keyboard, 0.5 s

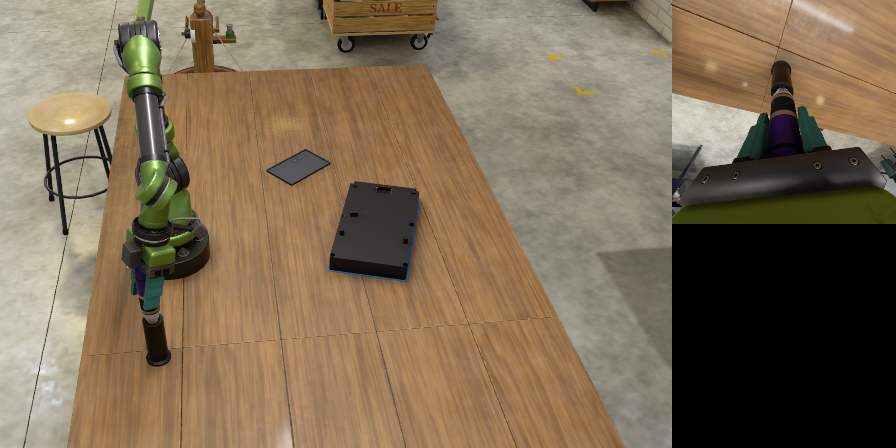R -319 972 1041, -18 98 -13, 62 0 -79, 39. Camera 1902, 2 61 79, 100 -3 0

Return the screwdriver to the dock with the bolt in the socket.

> a2 f3 s1 x10
